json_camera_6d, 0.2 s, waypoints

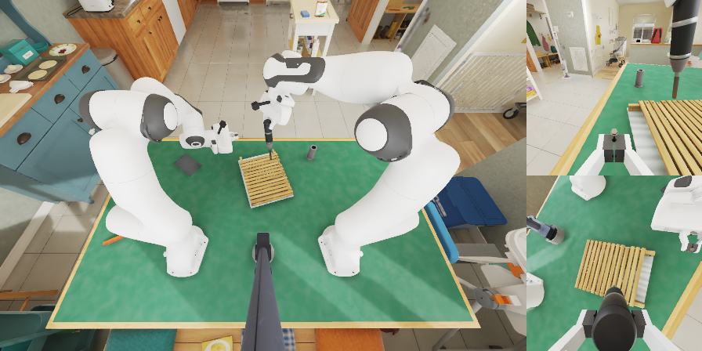R 22 -238 810, -32 80 51, -49 -60 64, 36. L -153 -221 980, 96 -15 24, 26 84 -49, 2. Head 0 60. Camera 1656, 0 -50 -87
{"right": {"position": [0.022, -0.238, 0.810], "rotation": [-0.814, 0.047, -0.579, -0.488, -0.597, 0.637], "gripper": 0.036}, "left": {"position": [-0.153, -0.221, 0.980], "rotation": [0.127, -0.528, -0.840, 0.256, 0.835, -0.486], "gripper": 0.002}, "head": [-0.001, 1.048]}

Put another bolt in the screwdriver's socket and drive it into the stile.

{"right": {"position": [-0.049, -0.303, 0.783], "rotation": [-0.757, 0.050, -0.651, -0.499, -0.687, 0.528], "gripper": 0.026}, "left": {"position": [-0.153, -0.221, 0.980], "rotation": [0.126, -0.528, -0.840, 0.257, 0.835, -0.486], "gripper": 0.000}, "head": [-0.015, 1.059]}
